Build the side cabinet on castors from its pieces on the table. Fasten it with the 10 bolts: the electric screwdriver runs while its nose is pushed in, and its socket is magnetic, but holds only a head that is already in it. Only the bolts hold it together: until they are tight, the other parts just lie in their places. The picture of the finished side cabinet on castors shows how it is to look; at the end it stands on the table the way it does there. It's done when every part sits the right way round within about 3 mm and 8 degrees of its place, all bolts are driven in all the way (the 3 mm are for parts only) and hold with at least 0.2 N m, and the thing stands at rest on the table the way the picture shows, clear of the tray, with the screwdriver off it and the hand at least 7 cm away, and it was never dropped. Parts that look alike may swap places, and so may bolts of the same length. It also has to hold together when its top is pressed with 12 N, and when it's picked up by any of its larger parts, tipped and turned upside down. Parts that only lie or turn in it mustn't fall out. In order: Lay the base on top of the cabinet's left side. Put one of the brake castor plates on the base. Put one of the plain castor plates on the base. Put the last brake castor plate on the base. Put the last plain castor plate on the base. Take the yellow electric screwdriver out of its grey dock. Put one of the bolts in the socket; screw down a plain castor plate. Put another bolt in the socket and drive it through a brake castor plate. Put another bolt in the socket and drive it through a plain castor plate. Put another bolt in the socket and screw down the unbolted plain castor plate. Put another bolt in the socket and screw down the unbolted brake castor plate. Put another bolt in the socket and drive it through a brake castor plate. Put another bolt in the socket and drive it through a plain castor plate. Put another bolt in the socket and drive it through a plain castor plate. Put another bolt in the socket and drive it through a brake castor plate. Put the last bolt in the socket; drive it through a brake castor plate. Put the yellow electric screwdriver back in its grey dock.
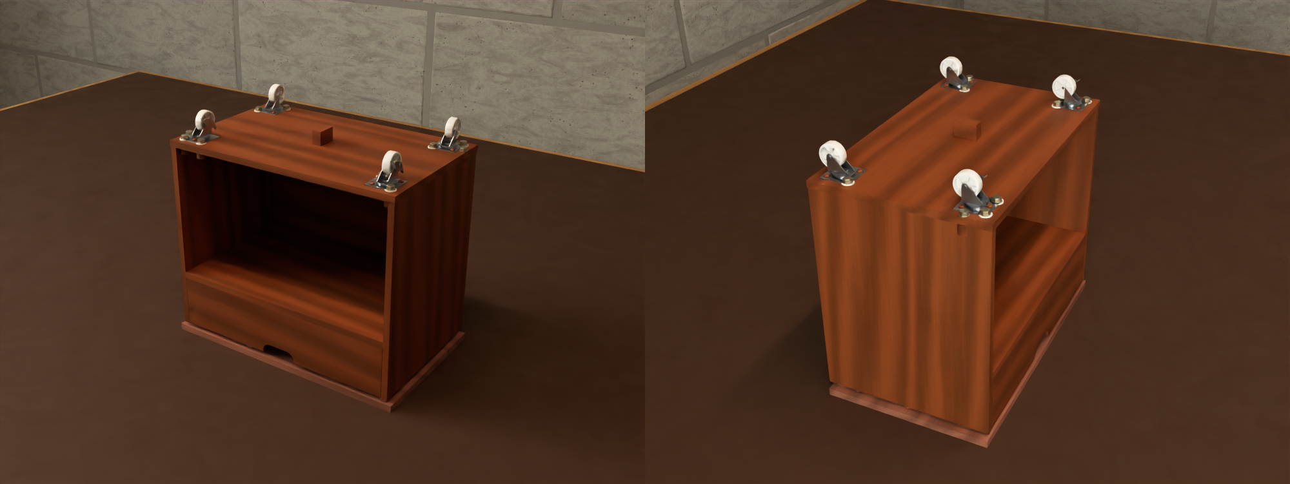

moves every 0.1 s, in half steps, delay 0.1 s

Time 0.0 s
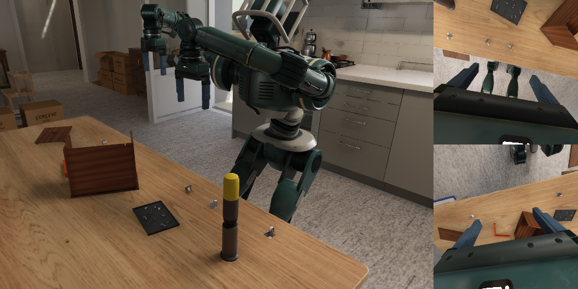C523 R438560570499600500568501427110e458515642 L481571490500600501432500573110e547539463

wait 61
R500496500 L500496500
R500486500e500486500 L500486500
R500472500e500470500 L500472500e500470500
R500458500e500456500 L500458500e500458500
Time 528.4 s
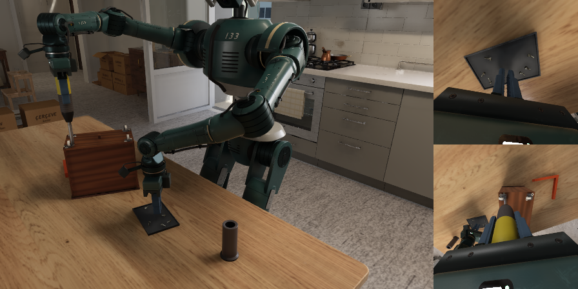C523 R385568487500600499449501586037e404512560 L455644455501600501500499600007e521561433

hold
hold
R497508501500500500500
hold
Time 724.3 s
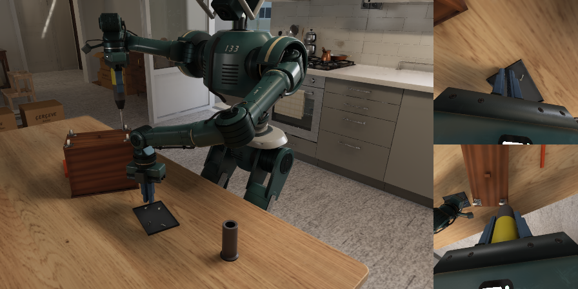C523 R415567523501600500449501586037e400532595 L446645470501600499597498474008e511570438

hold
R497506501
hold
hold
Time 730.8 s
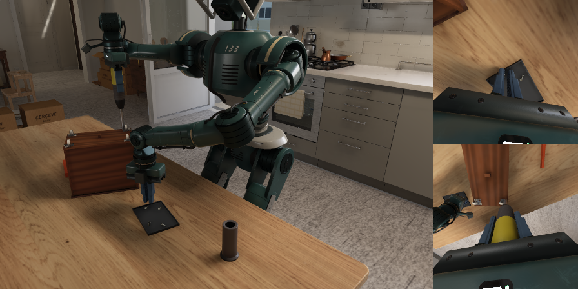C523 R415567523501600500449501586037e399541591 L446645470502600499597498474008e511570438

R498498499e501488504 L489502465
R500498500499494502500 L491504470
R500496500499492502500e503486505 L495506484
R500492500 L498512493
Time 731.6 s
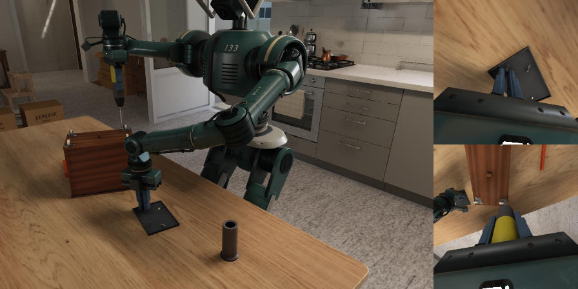C523 R415565524501600500445501584037e399536593 L444647463502600500597498474008e511570438

L498502499
hold
hold
L498502499500500500492
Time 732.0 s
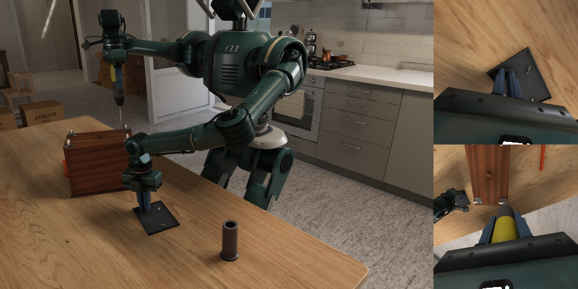C523 R415565524501600500445500584037e399535593 L444648463502600500597498474007e511571438

hold
hold
hold
L500502500
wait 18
L500498500
L501486498
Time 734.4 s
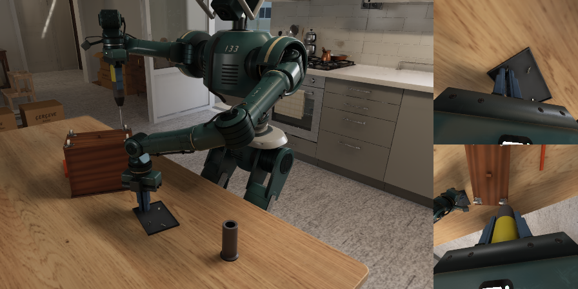C523 R415565524501600500445500584037e399535593 L444648463502600500597498474006e511571438

L504482493
L511494485
L515508482
L508514488
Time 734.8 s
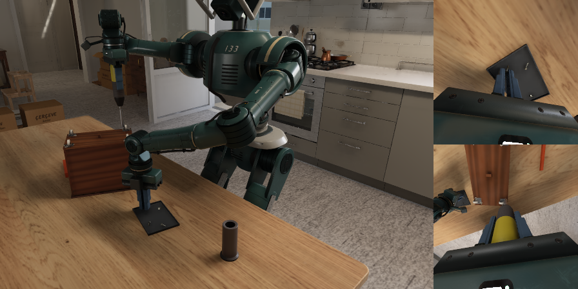C523 R415565524501600500445501584037e399535593 L445646461502600499597498474006e512570437

L503512497500500500514
L500506500500500500504
L500496500
L500486500500500500493
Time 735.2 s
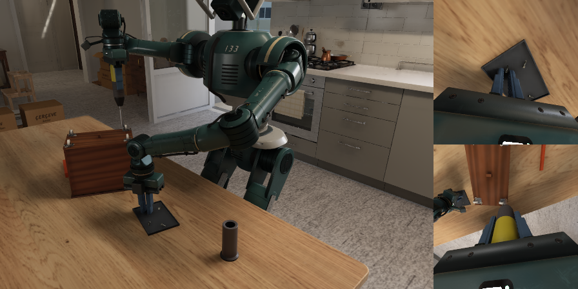C523 R415565524501600500445500584037e399535593 L446648460502600500597498474016e513571436

L501480509
L504482525500496500500
L508486532
L507494530500496500500
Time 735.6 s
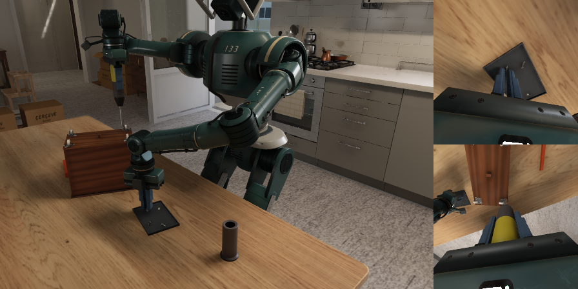C523 R415565524501600500445500584037e399535593 L446645462502600500597498475007e513570436

L506500519
L505502510
hold
hold
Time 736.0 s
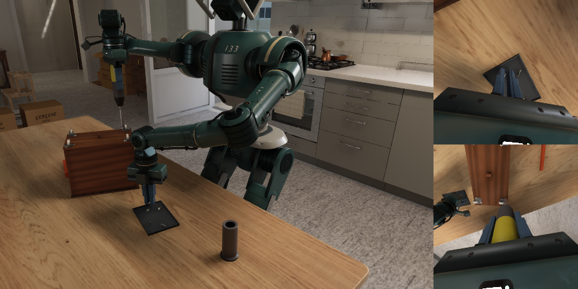C523 R415565524501600500445500584037e399535593 L447644467502600500597498477007e513570436

hold
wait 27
L498504493
L496508486
L498512487
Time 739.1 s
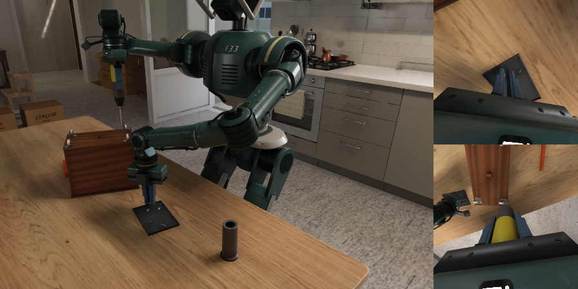C523 R415565524501600500445500584037e399535593 L447644466502600500597498477007e513570436

L500514494
L501512498
L498510499
L498508499
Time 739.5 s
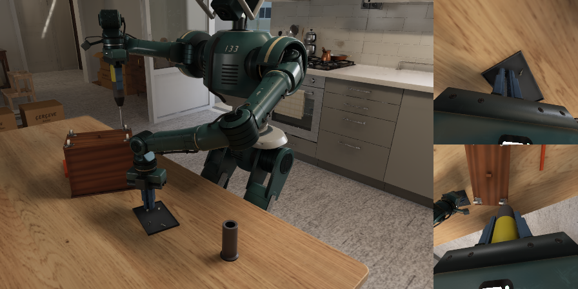C523 R415565524501600500445500584037e399535593 L447647464502600500597498477007e513571437

hold
L500504500500500500493
hold
L503504499
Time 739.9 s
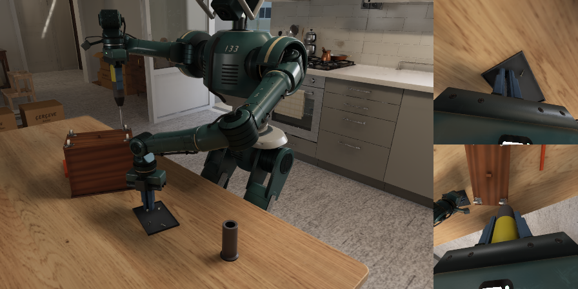C523 R415565524501600500445500584037e399535593 L447648464501600500597499477003e513572437

hold
hold
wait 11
R500496500 L503502499
R502486501e502488501 L504494499500502500500
